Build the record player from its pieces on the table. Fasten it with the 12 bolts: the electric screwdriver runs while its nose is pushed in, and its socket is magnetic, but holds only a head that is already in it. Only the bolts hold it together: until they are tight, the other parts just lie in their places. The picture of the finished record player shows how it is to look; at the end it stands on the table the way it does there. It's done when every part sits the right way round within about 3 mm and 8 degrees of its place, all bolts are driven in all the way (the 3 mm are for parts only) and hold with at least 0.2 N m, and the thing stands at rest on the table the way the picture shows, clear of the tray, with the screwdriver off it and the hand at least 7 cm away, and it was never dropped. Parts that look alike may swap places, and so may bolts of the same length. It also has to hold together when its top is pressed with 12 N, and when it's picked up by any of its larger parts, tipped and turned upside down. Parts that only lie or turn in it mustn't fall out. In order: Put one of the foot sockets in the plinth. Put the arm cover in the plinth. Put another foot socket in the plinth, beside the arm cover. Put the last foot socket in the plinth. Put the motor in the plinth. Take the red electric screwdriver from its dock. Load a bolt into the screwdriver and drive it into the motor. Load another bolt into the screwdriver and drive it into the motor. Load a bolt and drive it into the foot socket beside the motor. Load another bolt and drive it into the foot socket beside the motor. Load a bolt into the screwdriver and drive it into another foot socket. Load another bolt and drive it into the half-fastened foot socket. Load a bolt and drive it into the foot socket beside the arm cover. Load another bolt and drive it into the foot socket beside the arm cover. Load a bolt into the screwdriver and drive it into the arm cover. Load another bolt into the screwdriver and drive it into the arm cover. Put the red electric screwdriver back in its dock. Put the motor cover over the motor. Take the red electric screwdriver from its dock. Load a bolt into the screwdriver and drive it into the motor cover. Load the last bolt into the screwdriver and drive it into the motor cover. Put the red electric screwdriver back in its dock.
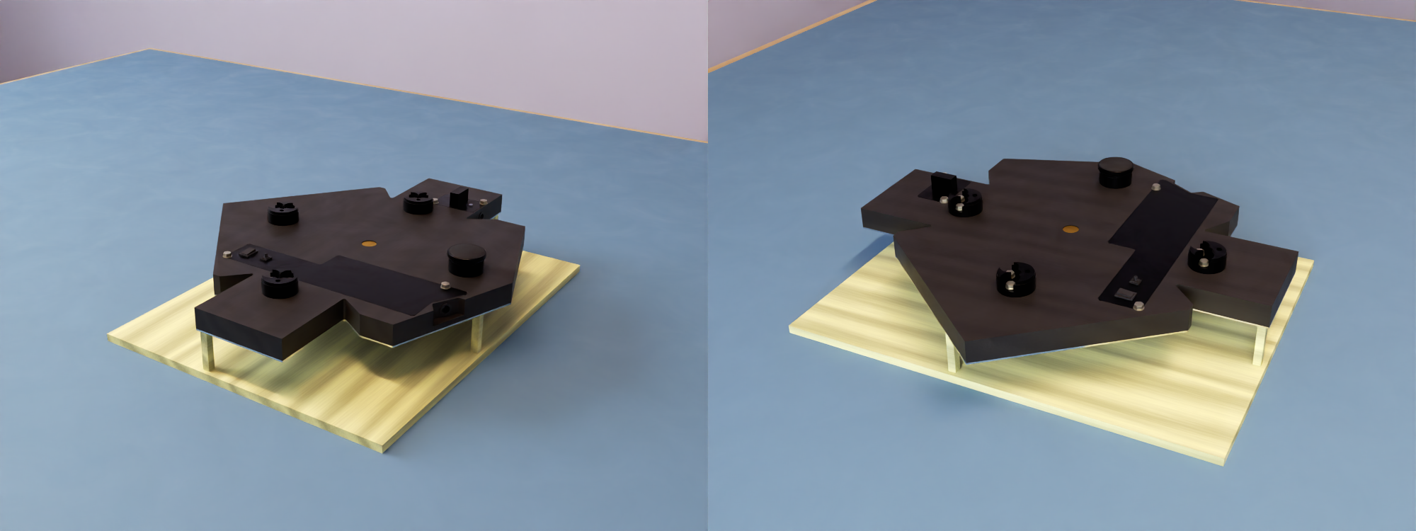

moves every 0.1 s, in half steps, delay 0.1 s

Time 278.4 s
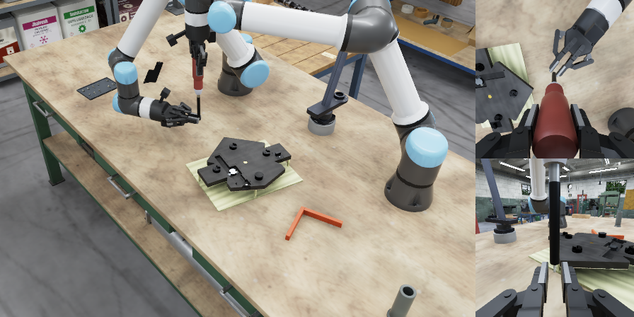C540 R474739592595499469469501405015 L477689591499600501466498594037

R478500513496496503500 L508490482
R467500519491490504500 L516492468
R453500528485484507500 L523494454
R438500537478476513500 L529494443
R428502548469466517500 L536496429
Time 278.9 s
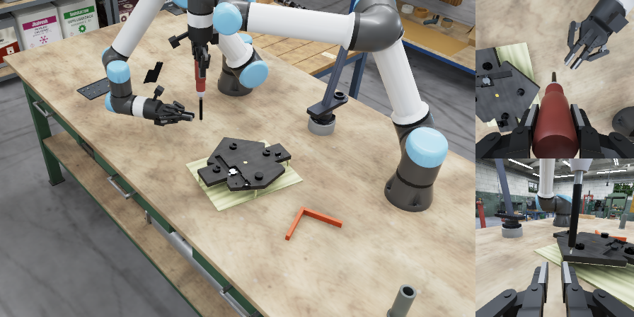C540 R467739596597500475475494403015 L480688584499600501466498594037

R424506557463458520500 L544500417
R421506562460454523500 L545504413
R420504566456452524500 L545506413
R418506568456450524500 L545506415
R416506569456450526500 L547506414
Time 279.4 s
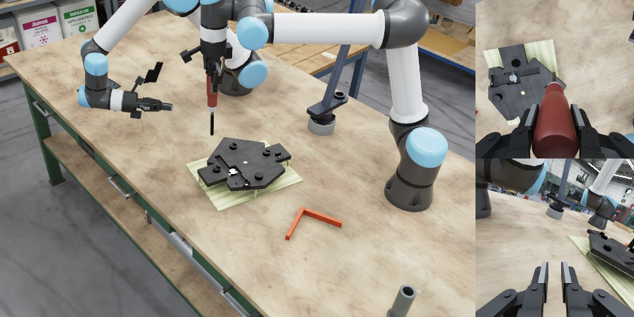C540 R447740612598517508514460409015 L490689563498600502466498594037

R418506566456450526500 L544506415
R420508566456450526500 L538510420
R419508564456450526500 L531516434
R417506562456450526500 L528522447
R415506563457450527500 L519526463
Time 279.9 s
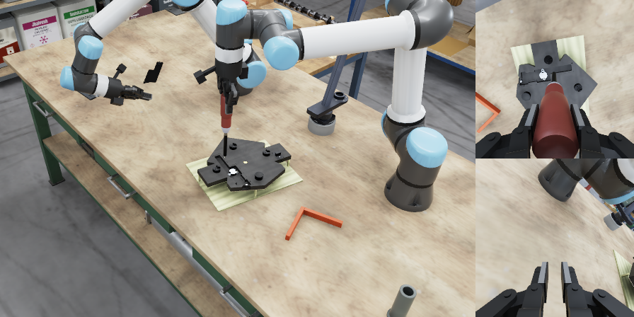C540 R425741630581547535559438447015 L501692541499600502466498594037

R413506563457450527500 L512526477
R413506561455450528500 L504526489
R415508563455450528500 L501524496
R415508563455450528500 L500516500
R413506561457452527500 L500510500
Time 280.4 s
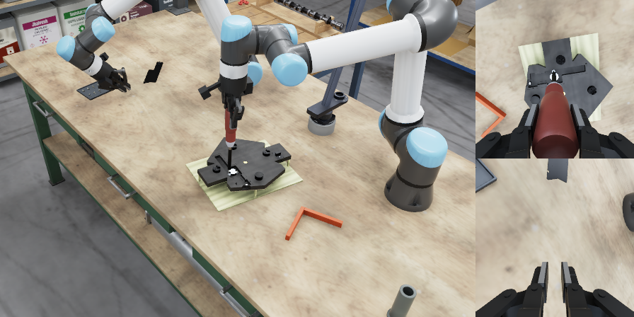C540 R401743647549579537584446505015 L504700535499600501466498594037

R411506562457452529500
R413506561455452528500
R420508556457454527500
R429510550462460524500
R441516541470466521500
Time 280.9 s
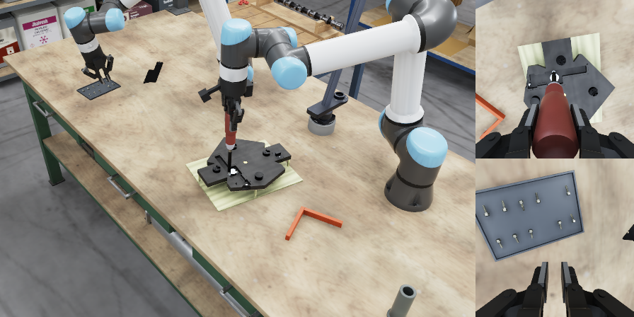C540 R378745663517597515579478557015 L504701535499600501466498594037

R456520532477474517494
R471524518484484512500
R484522510489490506500
R492518502
R496512501
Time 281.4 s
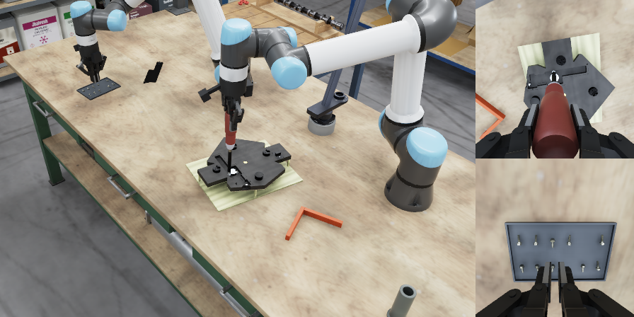C540 R368751671504600498566499575008 L504701535499600501466498594037

R498508500
R500502500
hold
hold
hold
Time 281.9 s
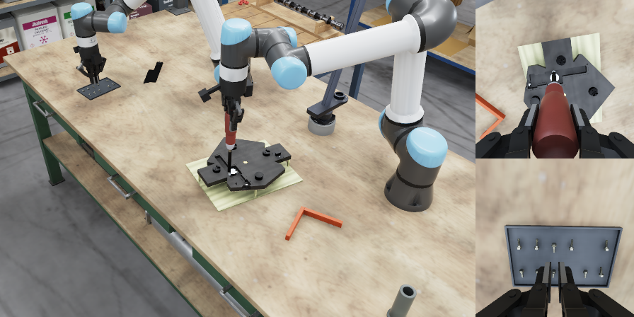C540 R367752671503600498566500575008 L504701535499600501466498594037

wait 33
R498502500
R498504500 L500500500
R498510502
R496516503 L500500498
R496520503 L500500498
R496518503500498500500
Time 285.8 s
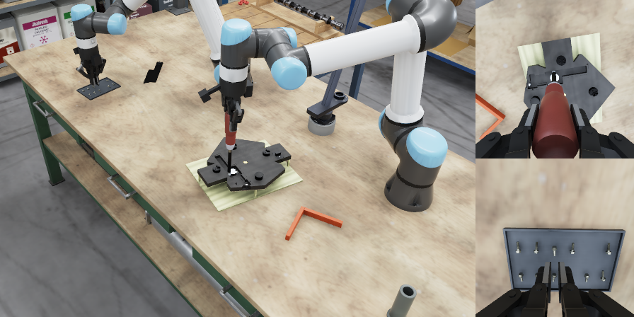C540 R366754672503600498566500575008 L504702535499600501466498594037

R498516502 L500500500
R498512502 L500502500
R500508500 L500502500
R500506500 L500502500
hold
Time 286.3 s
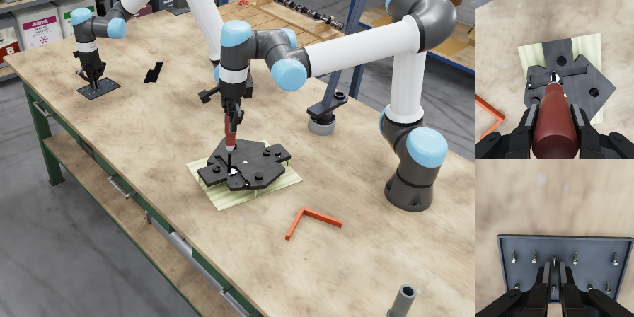C540 R366758672503600498565500576008 L504702535499600501466498594037

R500502500
hold
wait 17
R500498500 L498498500
L498500500
R498498500 L500502500
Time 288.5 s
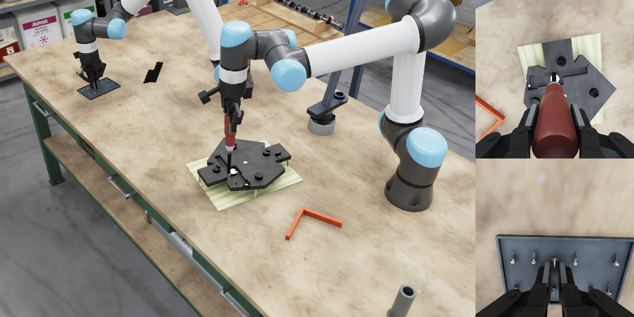C540 R366758672503600498565500576008 L504703535499600501466498594037

L502502500
R500500500 L502502500
hold
hold
hold
